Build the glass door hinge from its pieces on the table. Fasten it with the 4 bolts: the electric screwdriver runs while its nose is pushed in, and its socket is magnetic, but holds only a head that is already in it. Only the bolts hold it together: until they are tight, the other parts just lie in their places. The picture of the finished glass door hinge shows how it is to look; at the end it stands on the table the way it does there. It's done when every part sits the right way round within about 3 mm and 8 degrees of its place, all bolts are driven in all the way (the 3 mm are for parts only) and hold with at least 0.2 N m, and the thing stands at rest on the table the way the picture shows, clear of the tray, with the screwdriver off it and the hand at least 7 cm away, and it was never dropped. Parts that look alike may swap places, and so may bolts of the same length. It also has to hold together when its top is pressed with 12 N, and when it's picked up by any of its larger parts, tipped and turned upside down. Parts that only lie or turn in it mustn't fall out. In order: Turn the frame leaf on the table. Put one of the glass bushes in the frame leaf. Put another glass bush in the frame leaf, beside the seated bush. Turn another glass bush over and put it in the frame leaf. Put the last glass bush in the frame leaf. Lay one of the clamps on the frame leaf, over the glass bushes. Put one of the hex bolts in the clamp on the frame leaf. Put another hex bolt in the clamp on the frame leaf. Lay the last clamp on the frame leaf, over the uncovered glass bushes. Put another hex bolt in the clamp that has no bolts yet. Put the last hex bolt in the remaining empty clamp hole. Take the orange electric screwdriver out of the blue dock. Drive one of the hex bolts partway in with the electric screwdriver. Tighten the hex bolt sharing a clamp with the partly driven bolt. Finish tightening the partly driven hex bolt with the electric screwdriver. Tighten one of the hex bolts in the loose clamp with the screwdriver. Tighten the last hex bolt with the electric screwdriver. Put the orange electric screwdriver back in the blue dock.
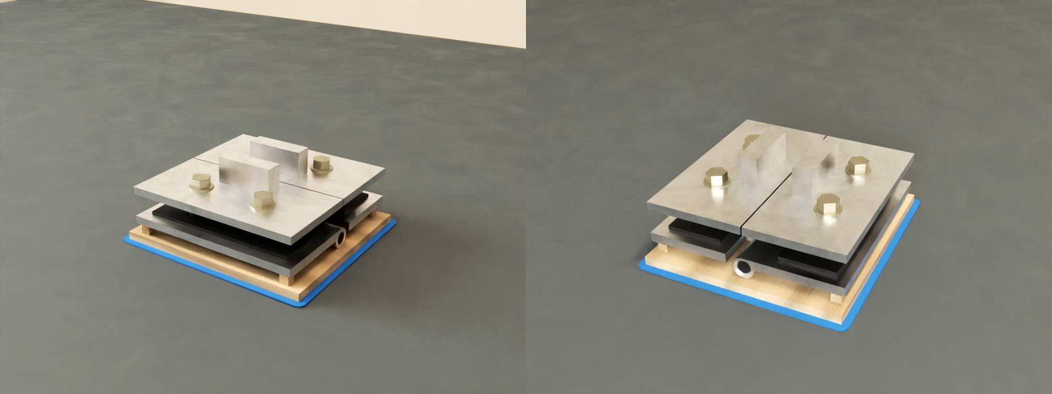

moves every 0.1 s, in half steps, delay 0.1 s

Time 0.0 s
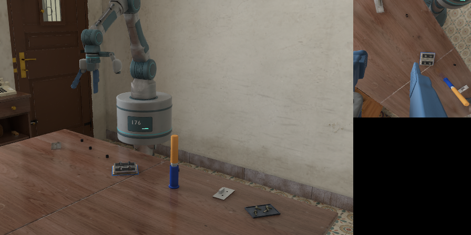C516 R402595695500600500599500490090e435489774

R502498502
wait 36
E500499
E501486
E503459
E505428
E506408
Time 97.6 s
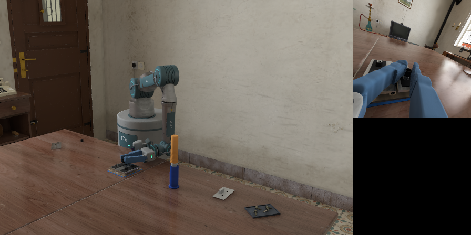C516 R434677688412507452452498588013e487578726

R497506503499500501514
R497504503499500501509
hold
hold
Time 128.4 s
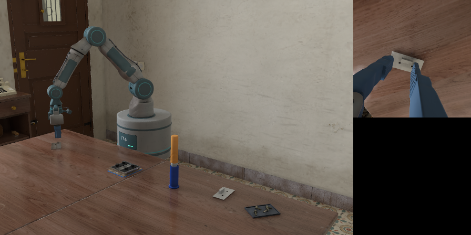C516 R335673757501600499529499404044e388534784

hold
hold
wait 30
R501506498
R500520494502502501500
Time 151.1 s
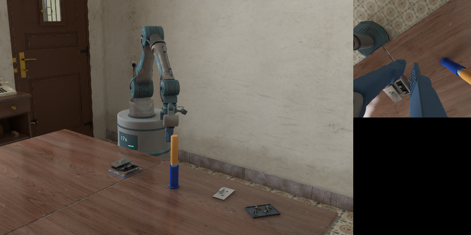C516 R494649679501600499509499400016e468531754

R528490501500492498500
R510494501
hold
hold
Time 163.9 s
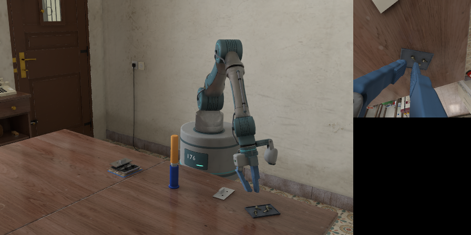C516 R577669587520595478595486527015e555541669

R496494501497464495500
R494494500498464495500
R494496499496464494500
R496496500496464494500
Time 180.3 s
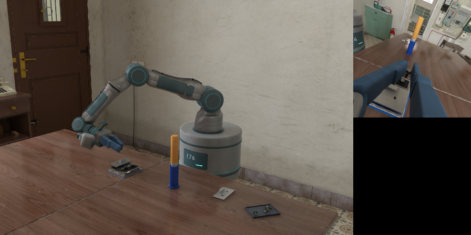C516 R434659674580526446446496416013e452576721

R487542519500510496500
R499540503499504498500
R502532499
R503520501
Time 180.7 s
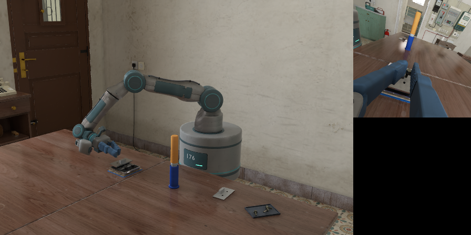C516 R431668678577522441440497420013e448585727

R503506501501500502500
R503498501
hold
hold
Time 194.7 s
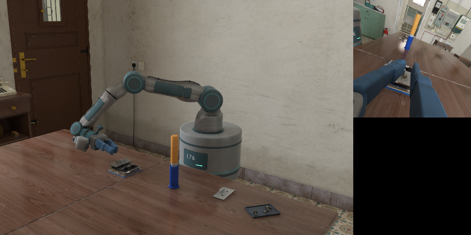C516 R426665681576522439439493421017e447587730

R513500470502496506500
R527500447503494509496
R538498429504492511500
R547496416502490514500
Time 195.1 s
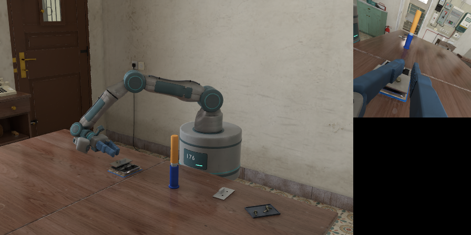C516 R429666673577526442442491419013e448585725

R551498410503490516500
R553498408505490517500
R554498407505488519500
R558496411504488520500
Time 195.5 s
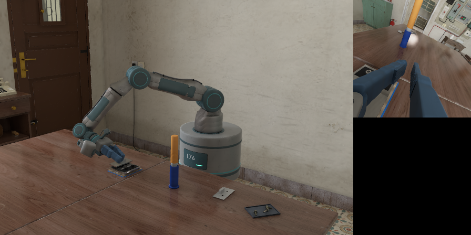C516 R440666654578536449450487414015e454578712

R563494416504488520500
R567496419501486520500
R571498420501486520500
R572498423502486522500
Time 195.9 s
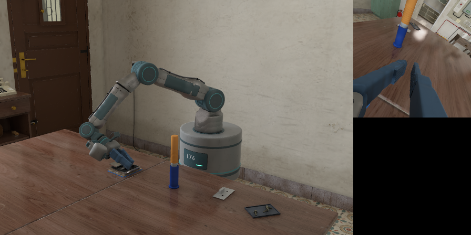C516 R453666635577549458462483409015e463570698

R570496430502486522500
R570496433501486522500
R574496435501486522500
R579494437498486522500
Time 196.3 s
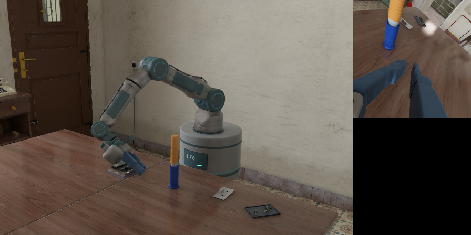C516 R467665620572561467475479405015e474563687

R583492439498484524500
R587494440499484524500
R591494441498486524500
R596494448496486522500
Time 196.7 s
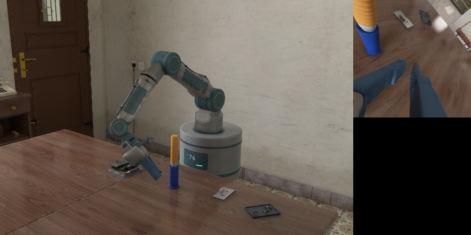C516 R485665606564572475490475404015e488556678

R598494456495484522500
R597496463497484522500
R597500464496486522500
R598500464493486521500
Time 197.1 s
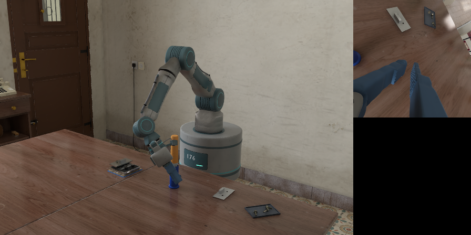C516 R506664597554582480506472404015e504549673

R599496465493486521500
R598494469494486521500
R596496473494486521500
R599498476491484520500
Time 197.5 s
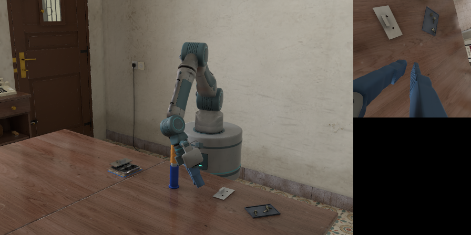C516 R527664589543588481520470407015e520545670

R602500478491486518500
R602500483491488518500
R601498487492486518500
R602498494493486516500
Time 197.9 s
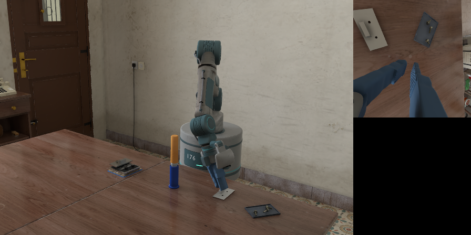C516 R549665584532593480534469411015e535542668

R602500497490488515500
R603506502491488513500
R604510502491488513500
R594518501492490514500
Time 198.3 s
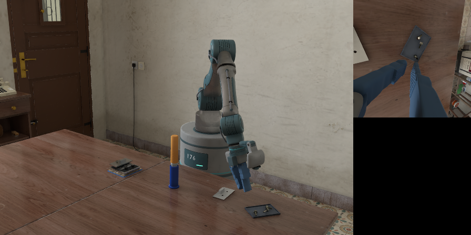C516 R574667583522595476547468418015e553542668

R579524501493492512500
R552528497494494506500
R523528494
R503518495
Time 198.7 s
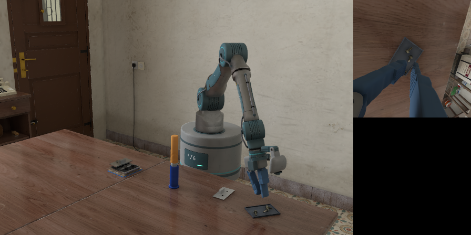C516 R586672582518595474553468421015e560544667

R501506498
hold
R501496503
hold
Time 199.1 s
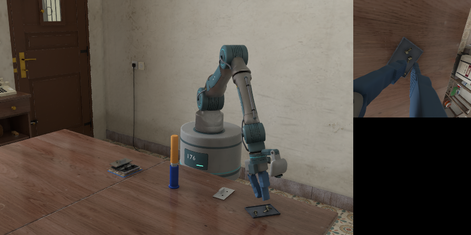C516 R586674581518595473553468421015e561546665

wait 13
R499500502500502500500
R500508500500506500500
R501520498500512500500
R499534497502518501500
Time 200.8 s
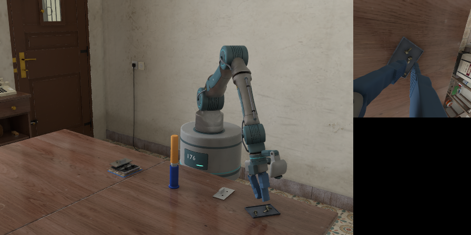C516 R586675581518595473550468420015e561547665

R500540496502520501500
R503532495500516500500
R504522497497510501500
R502514496
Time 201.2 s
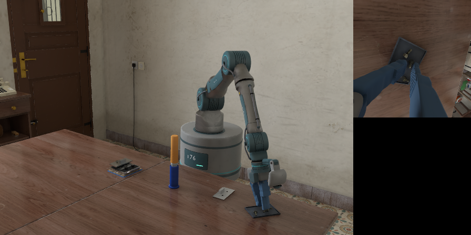C516 R587684579514595472539468414015e564553661

R501512498
R500508496500500500500
R501504498
R500502500
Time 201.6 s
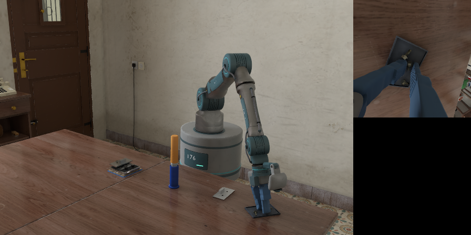C516 R587686578513595471539469413015e564555660

R501502503
R502502501
R502502501
hold
R500502500500500500496
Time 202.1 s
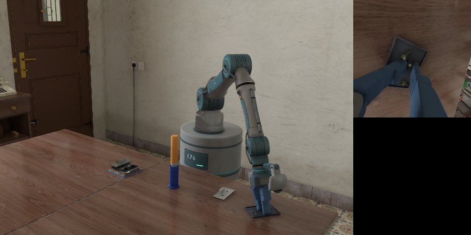C516 R587687578513595471539468413015e564556659

hold
R497502501
R490500502
R483500503
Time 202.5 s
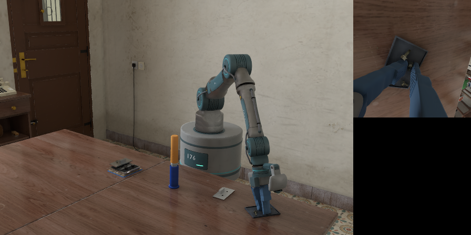C516 R587687578513595471539468413013e564556659

R479500502
R482500501500500500504
R488500501
hold
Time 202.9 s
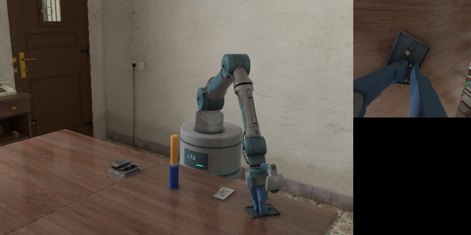C516 R584687578514595472539468413013e562555659

hold
R503502503
R511500505
R518500508498500499500
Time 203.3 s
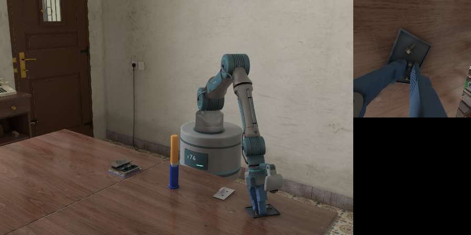C516 R584687578513595472539469413016e562555659

R524500511496500498500
R523500508
hold
R508500501
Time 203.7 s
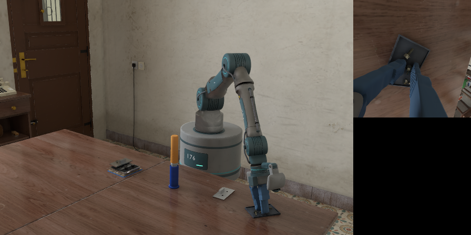C516 R586686579514595471539468414017e564555660

hold
hold
R501500503
hold
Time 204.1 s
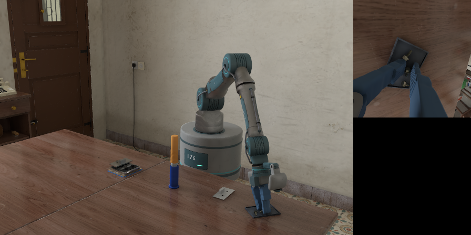C516 R587687579514595471539468414016e564555660

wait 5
R501500503498500499503
R501500503498496499503
R502500505498492499503
R504500506498486499503
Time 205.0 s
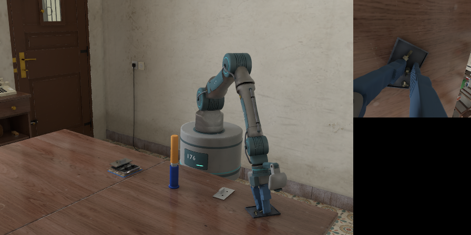C516 R588686579515594470541467415017e564555660

R503502508500480500497
R503502508500482500500
R500502507500486500500
R500502504497490501500
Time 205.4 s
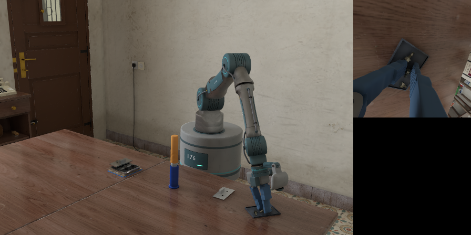C516 R588687580518594472550467420014e563555660

R499502502
hold
hold
R499502502500500500494
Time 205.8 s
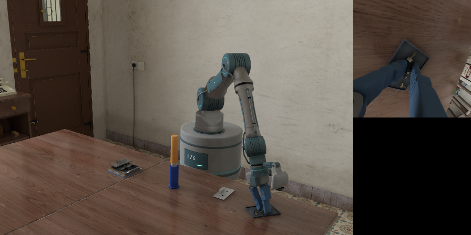C516 R588687580519594472553466422014e563555660

hold
hold
R499502502500500500504
hold
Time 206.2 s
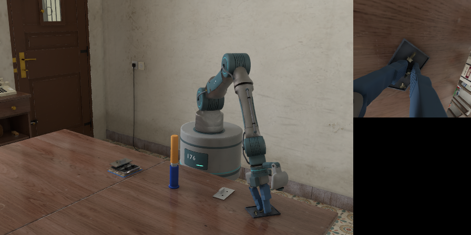C516 R588687580519594472553466422013e563555660

hold
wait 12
R499498502
R497490501
R496472502
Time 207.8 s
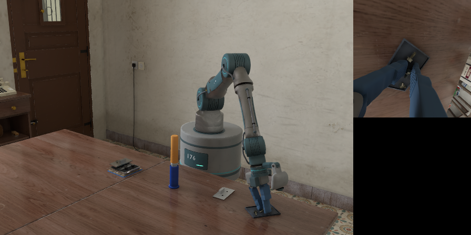C516 R588687580519594472553466422013e563555660

R494452505500502500500
R490432518502508497500
R486422532506514492500
R477416550508518488500
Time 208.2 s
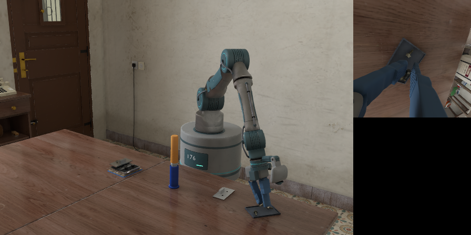C516 R587679581519594472551466421013e562549664

R468420565508518486500
R462426573508520486500
R457432575507522486500
R456440572507522485500
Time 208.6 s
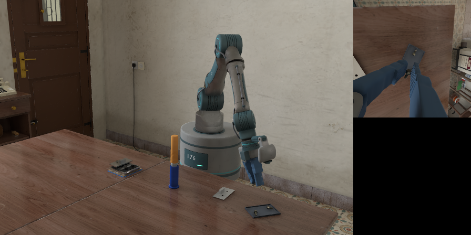C516 R581662594525593474536466413013e555534677

R451444571507522483500
R446446572507524481500
R443446574506526481500
R439450575505526483500
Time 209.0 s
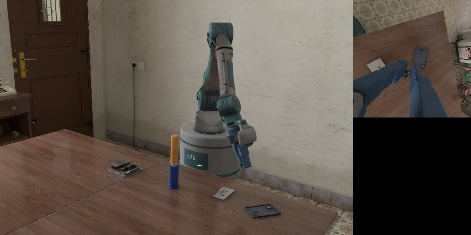C516 R571650609531591473516466407013e548523692

R435456572506526483500
R434462568505526481500
R432464567502526480500
R430466568501526480500
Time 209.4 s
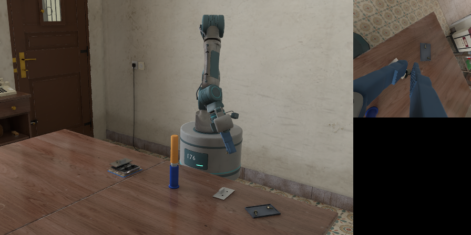C516 R556640625539586468490469405013e540514712

R427468569500528480500
R426470567499528480500
R425474565498528480500
R422480562497528480500
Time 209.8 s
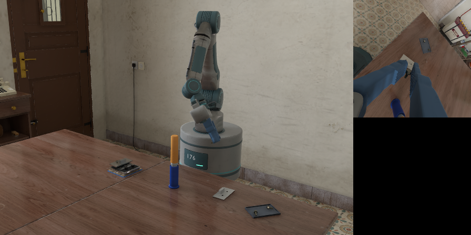C516 R542634638544580459469471409013e537511722

R420486558498530480500
R418488558497530480500
R413490557494528481500
R411492558493528481500
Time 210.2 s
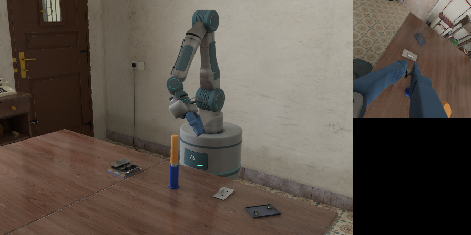C516 R523631652546571446444476421013e533510730

R409496556492528482500
R409502551492528484500
R410506548493528483500
R408510546492528484500
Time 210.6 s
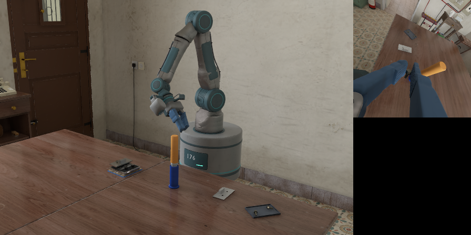C516 R504630663542561433426480436013e522512731

R405514546489528486500
R404518544488528486500
R405520542488528487500
R405522539487528488500
